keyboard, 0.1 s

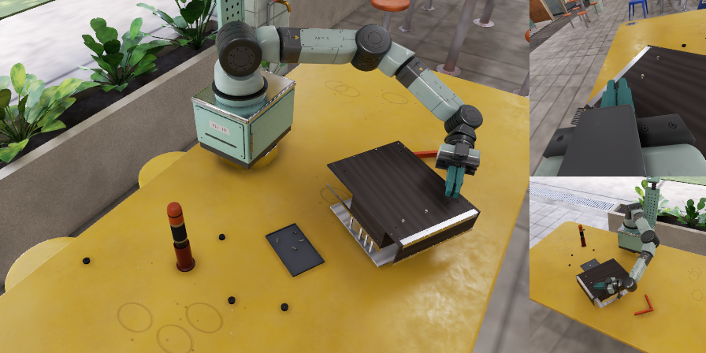R 462 731 736, -33 27 -90, -93 2 35, 6. Camera 911, 0 68 73, 100 0 0

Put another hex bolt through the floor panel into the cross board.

> f3 x6
